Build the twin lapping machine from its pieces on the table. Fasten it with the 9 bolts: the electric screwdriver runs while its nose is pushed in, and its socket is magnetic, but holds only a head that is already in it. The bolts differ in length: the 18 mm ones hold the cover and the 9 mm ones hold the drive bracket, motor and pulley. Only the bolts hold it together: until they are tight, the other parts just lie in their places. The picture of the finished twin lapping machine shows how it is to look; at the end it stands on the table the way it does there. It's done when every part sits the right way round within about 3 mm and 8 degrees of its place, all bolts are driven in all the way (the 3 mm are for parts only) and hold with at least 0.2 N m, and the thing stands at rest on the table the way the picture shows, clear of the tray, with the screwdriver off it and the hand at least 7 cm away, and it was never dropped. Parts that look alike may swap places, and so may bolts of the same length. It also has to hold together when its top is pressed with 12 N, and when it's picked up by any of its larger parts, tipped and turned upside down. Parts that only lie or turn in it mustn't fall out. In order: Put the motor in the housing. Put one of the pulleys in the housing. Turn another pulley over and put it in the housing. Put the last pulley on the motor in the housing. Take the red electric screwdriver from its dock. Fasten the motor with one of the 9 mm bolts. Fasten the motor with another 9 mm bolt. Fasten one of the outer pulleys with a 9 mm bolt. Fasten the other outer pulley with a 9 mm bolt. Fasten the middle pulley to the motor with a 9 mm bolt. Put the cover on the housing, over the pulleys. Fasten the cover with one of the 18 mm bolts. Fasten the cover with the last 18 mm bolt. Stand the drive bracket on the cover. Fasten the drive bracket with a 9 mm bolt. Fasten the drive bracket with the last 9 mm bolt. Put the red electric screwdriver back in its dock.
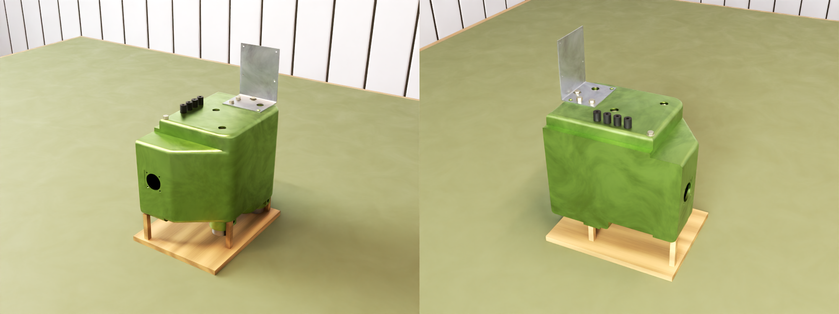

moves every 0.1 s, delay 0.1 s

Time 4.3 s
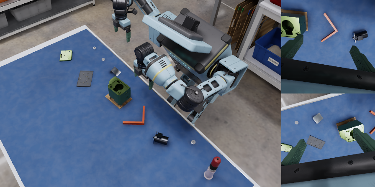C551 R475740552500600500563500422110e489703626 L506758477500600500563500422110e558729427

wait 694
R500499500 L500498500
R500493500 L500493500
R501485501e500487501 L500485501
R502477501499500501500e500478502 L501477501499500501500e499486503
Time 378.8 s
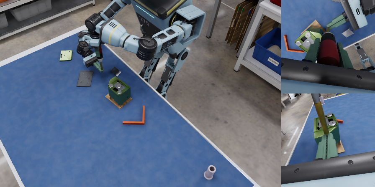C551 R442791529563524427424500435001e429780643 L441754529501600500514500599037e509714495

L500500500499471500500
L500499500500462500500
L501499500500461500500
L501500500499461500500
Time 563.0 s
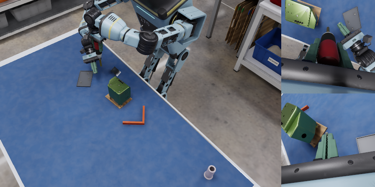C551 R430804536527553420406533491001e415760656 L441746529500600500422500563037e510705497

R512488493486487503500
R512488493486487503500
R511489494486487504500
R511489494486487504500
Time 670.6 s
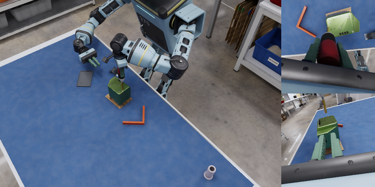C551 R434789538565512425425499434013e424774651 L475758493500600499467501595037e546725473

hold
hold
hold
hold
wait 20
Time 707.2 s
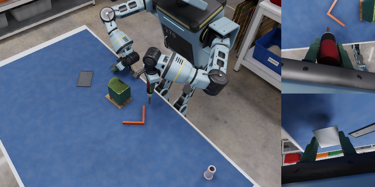C551 R457820565443576532447496415047e450737600 L515753462500600499467501595037e586718442

R500494502487502487500
R500494501487503487500
R500493501486503487500
R500494501486503487500
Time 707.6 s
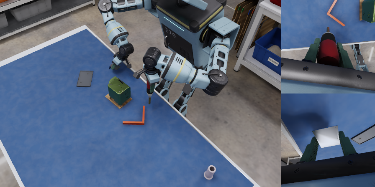C551 R457817566460590518443491419047e446732617 L515753462500600499467501595037e586718442

R500496501486503487500
R500498501487502487500
R500500501487502487500
R500500501487503486500
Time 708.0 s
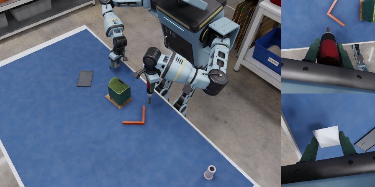C551 R457815566479598500437487423047e447730634 L515753462500600499467501595037e586718442

R500500501486503486500
R500499501486503487500e509498529
R500499501487503487500
R500499500487502487500
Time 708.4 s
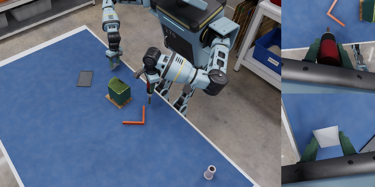C551 R457815567499598481431485429047e450730647 L514753462500600499467501595037e586718442

R500499500486502487500
R500498501486503487500
R499498501486503487500
R499500501487503487500
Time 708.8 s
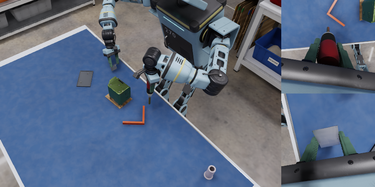C551 R457815567517591462426486435047e454731657 L514753462500600499467501595037e586718442

R500502501487503487500
R500504501486502487500
R499506501486502487500
R499507501486503487500
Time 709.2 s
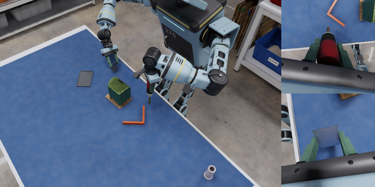C551 R457816567531577444421489440047e458735662 L515753462500600499467501595037e586718442

R499507501486503487500
R499506501486503487500
R498506500486503487500
R498506501487502487500
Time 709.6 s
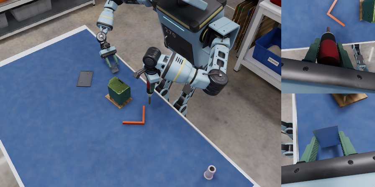C551 R456819568542556429416494446047e460742663 L515753462500600499467501595037e586718442

R499506501488502488500
R499504501491502492500
R499502501494502495500
R499500500497501497500
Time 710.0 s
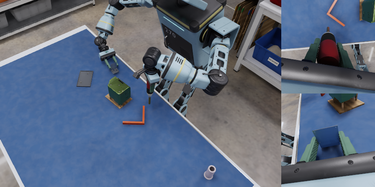C551 R455822568547536420414499449047e461751660 L514753462500600499467501595037e586718442

hold
R500500500
hold
hold
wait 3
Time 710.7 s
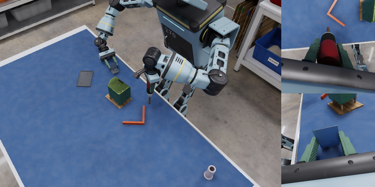C551 R455822568547533418414500450047e462752660 L515753462500600499467501595037e586718442

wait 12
R500502500
R500503501
R500504501
R499504500
R499504500e498501495
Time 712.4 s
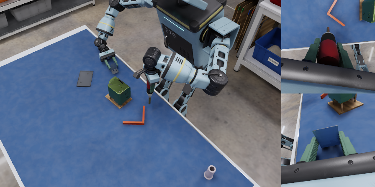C551 R455823569547533418414500450047e462753660 L514753462500600499467501595037e586718442

R500504500
R500504500
R501506500
R500504500
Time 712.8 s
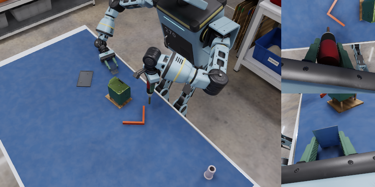C551 R455825569547533418414500450047e461753658 L515753462500600499467501595037e586718443

R500503501
R500500500 L500499500
hold
hold
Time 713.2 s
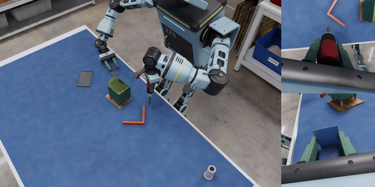C551 R455825569547532418414499450047e462754658 L515753462500600499467501595037e586718443

hold
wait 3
R500500500500500500525
hold
hold
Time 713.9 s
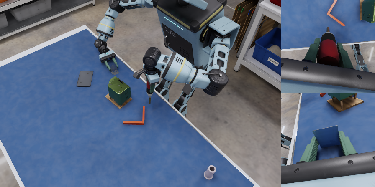C551 R455825568547533418414500450054e461754658 L515754462500600499467501595037e587718443

hold
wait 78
R499499501
R497498504
R495497509
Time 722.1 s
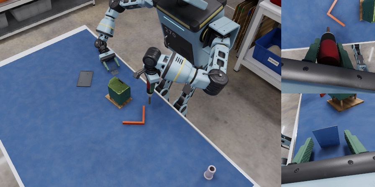C551 R455825569547533418414500450072e461754658 L515754462500600499467501595037e587718443

R492495516
R489492520500499500503
R489490520500498501500
R491488516501496504494
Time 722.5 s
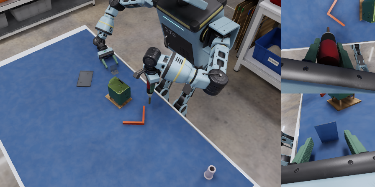C551 R451823574548533418414500449072e462751660 L515754462500600499467501595037e587718443

R496488509502493507500
R501487504502490510490
R504487500503488511500
R503487499503487512496
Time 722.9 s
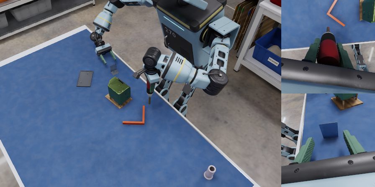C551 R449818579552539424419493441063e461746663 L515754462500600499467501595037e587718443

R504487497503487512500
R504487496504488512495
R504487497504488513500
R503489498503487513496
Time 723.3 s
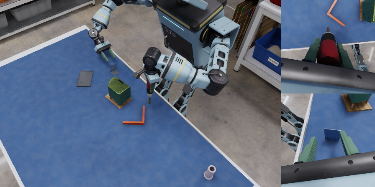C551 R451812578557553437434483427054e460741663 L514754462500600499467501595037e586718443

R503492497503487512500
R503496496504487512495
R503499497504487512500
R502501497504487512496e494494492
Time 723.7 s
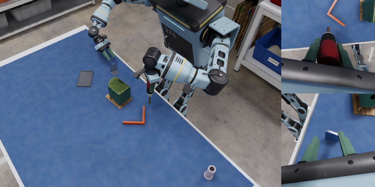C551 R452809577556566450453476415045e458738662 L514754462500600499467501595037e586718443

R502501497503487513500
R502501496503487513495
R502502497504487512500
R501502497504488512496
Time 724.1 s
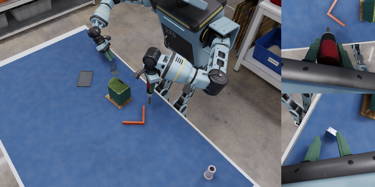C551 R453809575551579464476473407036e456736659 L515754462500600499467501595037e586718442

R501502497503488512500
R502501497503488512496
R502501497503488512500
R501501497503487512500
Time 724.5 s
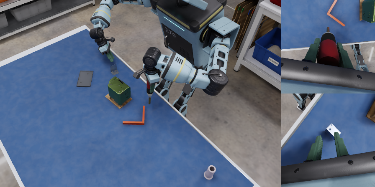C551 R454810574541588477498476403028e454735655 L514754462500600499467501595037e586718442

R501501497504487512500
R500501497504488512496
R500501497504488512500
R501501496503488512500
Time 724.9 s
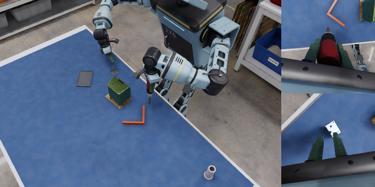C551 R454810572527595488520482404024e452735651 L514754462500600499467501595037e586718443

R501501496503487513500e495496489
R501501497503487512500
R500500497503489511500
R500500497503491510500
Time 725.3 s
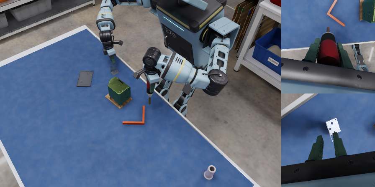C551 R454811571511599496540492409024e451734646 L515754462500600499467501595037e586718442

R500500497502493507500
R500500499501495504500
hold
R500500500
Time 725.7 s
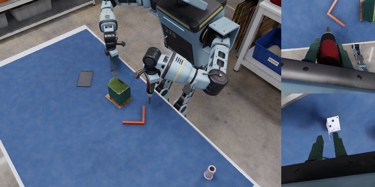C551 R454810569500600500550500414024e450734643 L515754462500600499467501595037e586718442

hold
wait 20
R500501500
R501506500500500501500
R501512500500500501503
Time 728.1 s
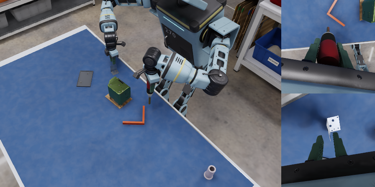C551 R454811569500600500551500414024e450734643 L515754462500600499467501595037e586718442

R501519500
R500521500500500500486
R500517500
R500511499
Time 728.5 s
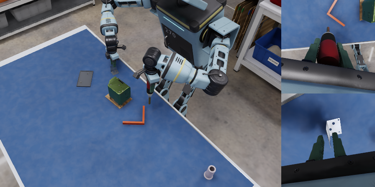C551 R454819569499600500551500414014e450737642 L514754462500600499467501595037e586718442

R500507500
R499504500
hold
R500501500
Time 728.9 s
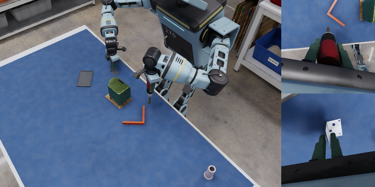C551 R454821569499600500551500414012e450739641 L515754462500600499467501595037e586718442

hold
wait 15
R500500500500500500487
hold
hold
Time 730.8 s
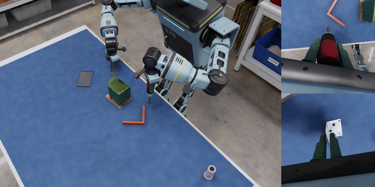C551 R454822569499600500551500414003e450739641 L515754462500600499467501595037e586718442

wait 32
R500498500
R500494500
R500487499500501500500
R500480497500503500500
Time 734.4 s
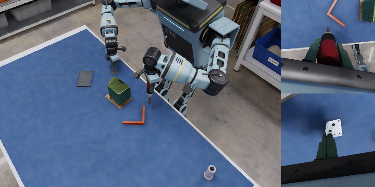C551 R454821569499600500551500414000e450738641 L514754462500600499467501595037e586718442

R499476492500507500500
R498475487500511500500e497489492
R497474483500515500500
R497474481500518500500
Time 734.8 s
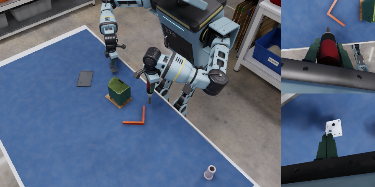C551 R454811566499600500542500409000e449735640 L515753462500600499467501595037e586718443

R498475480500519500500
R497474480500519500500
R497474480500519500500
R497475481500519500500
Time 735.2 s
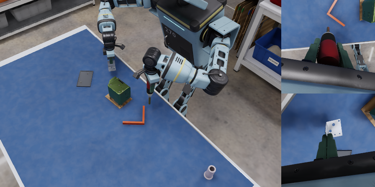C551 R453801559499600500519500402000e447731633 L514754462500600499467501595037e587718443

R496475481500519500500
R497476480500518500500
R497477480499518500500
R497479481499519500500e498489482
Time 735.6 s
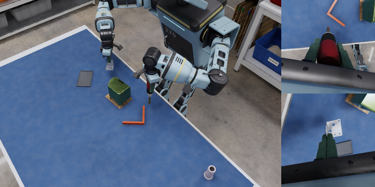C551 R451789549499600501487500401000e446728626 L514754462500600499467501595037e587718443

R498484481500519500500
R499490481500519500500
R499495480500519500500
R500499481500519500500
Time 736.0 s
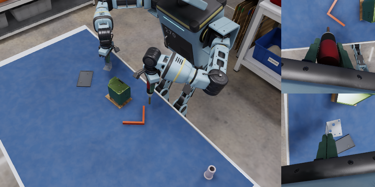C551 R450782541499600500460500408000e446725618 L515754462500600499467501595037e586718442

R501501481500518500500
R500500481499518500500
R500499481499519500500
R501499482500519500500
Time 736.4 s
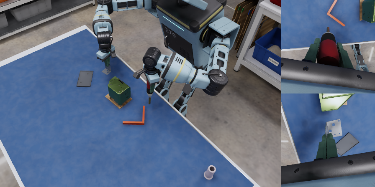C551 R450782533499600501436500423000e447725609 L515754462500600499467501595037e586718442

R503500483500519500500
R505500483500519500500
R507499483500519500500
R509499483499519500500
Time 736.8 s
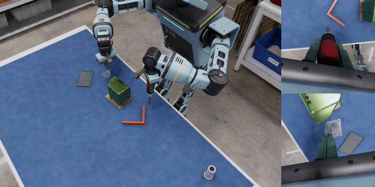C551 R452782525500600501417500445000e448726602 L514754462500600499467501595037e586718442

R510500484499519500500
R511501484500518500500
R511500483500518500500
R511500483500519500500
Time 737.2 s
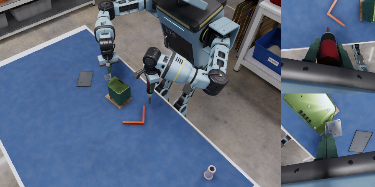C551 R456782518500600501405500470000e450726595 L514754462500600499467501595037e586718442

R510499483500519500500
R511499484500519500500
R512499485500519501500
R512500485500519501500
